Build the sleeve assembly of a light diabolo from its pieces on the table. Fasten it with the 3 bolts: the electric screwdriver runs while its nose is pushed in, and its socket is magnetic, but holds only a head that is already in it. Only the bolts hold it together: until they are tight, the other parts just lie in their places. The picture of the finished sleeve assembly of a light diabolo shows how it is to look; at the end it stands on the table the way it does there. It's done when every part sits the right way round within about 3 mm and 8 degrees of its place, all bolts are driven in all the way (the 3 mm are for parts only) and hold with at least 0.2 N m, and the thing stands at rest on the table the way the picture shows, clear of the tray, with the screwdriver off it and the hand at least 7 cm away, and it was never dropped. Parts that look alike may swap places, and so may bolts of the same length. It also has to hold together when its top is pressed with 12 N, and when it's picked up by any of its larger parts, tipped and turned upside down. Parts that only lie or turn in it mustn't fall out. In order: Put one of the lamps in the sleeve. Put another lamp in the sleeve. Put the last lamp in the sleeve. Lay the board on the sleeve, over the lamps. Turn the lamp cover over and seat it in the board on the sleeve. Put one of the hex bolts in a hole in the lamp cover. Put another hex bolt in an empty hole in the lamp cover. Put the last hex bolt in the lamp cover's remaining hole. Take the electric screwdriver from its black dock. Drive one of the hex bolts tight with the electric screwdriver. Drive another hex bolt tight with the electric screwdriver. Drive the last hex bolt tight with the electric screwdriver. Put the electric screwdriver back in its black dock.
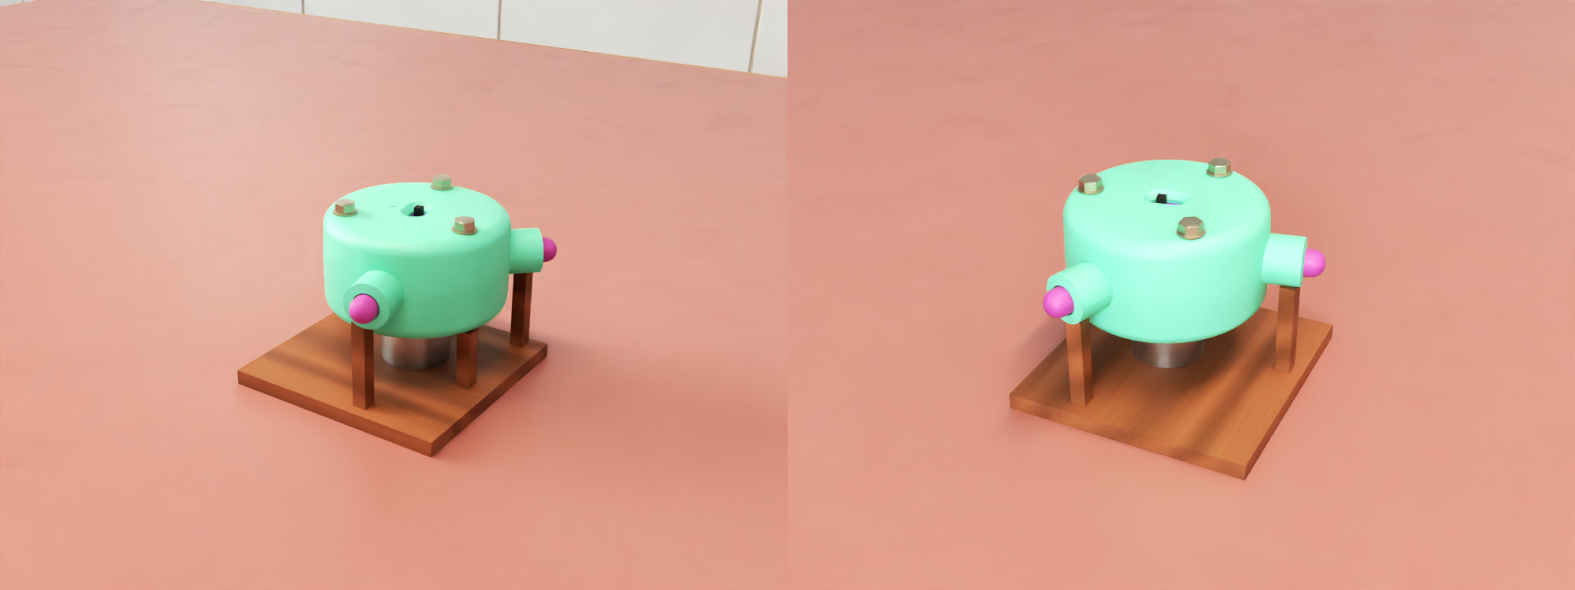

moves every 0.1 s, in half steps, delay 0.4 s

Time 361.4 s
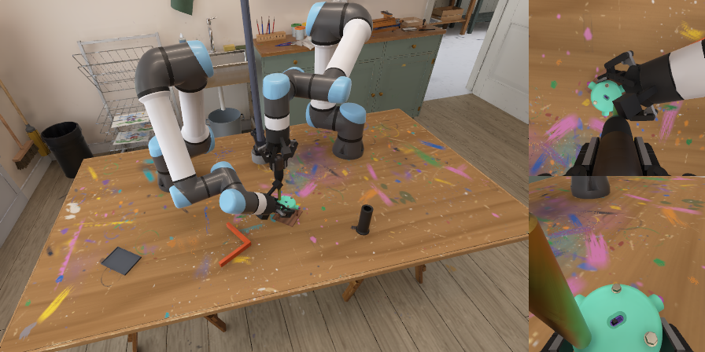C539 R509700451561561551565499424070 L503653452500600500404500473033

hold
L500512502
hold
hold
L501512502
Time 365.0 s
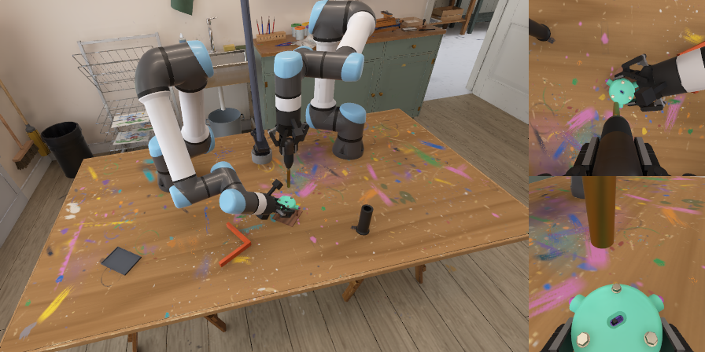C539 R509700451561561551564500424070 L512638454500600502404500473034

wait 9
R500502500500500500514
L507498498500496498500
R500502500500500500505 L514498493500490498500
L534496486500472500500
R500500500500500500494 L558494475500452500500
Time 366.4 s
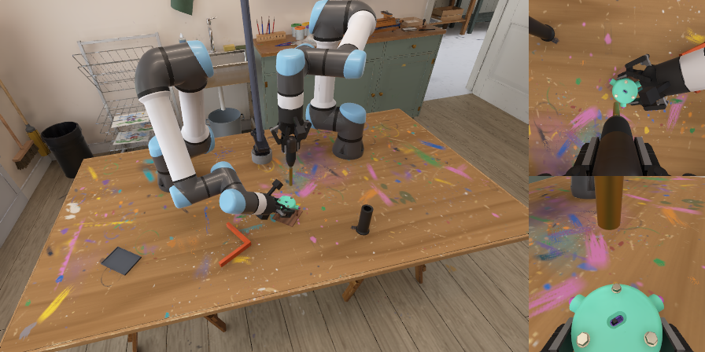C539 R509700451561561551565500424070 L513637455500600502404501473034

L577494465500438500500
R500500500500500500507 L588496460500430498500
L591496459500426498500
L589494458500426498500
R499498498 L591492459499426498500
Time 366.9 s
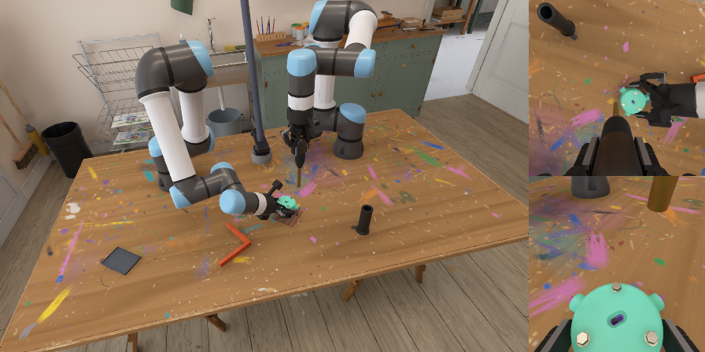C539 R509701451561561551565500424079 L523637450500600502415501448034

R495494495 L593494459499424496500
R486486488 L591496459499426498500
R478476482 L591498459499426498500
R471464474 L588498460499426498500
R470456472 L583498465499430498500
